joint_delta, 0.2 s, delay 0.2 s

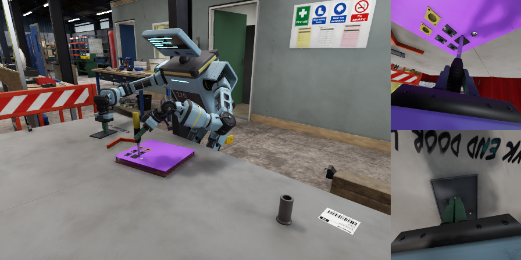R joints 95 42 -72 83 -108 89 -167, 574 -288 15, 0 0 -100, -43 90 0, 2. L joints 73 40 -29 96 65 -71 -13, 644 235 138, 53 -49 -70, 68 74 0, 30. Torso joints 370. Base. Camera 1184 1174 523, -66 -68 -32, -71 70 0

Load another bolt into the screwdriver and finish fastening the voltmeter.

R501502501503502502501498 L512498500500504489506470 B500500500
